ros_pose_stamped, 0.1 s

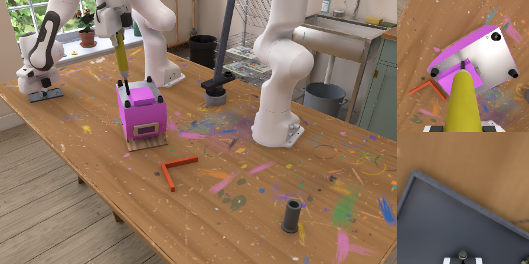R 560 -598 16, 0 0 -100, -96 -29 0, 2. L 467 -2 392, -5 3 -100, -82 -57 3, 34. Camera 1031 974 735, -58 -61 -54, -73 69 0
right_pose: {position: {x: 0.5597, y: -0.5976, z: 0.0164}, orientation: {x: -0.804, y: 0.594, z: -0.001, w: 0.001}}
right_gripper: {position: 0.0020}
left_pose: {position: {x: 0.4674, y: -0.0023, z: 0.3920}, orientation: {x: -0.885, y: 0.465, z: 0.030, w: 0.001}}
left_gripper: {position: 0.0336}

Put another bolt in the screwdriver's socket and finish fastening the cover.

right_pose: {position: {x: 0.5596, y: -0.5977, z: 0.0243}, orientation: {x: -0.804, y: 0.594, z: -0.001, w: 0.002}}
right_gripper: {position: 0.0037}
left_pose: {position: {x: 0.4672, y: -0.0021, z: 0.3880}, orientation: {x: -0.885, y: 0.465, z: 0.029, w: 0.000}}
left_gripper: {position: 0.0000}
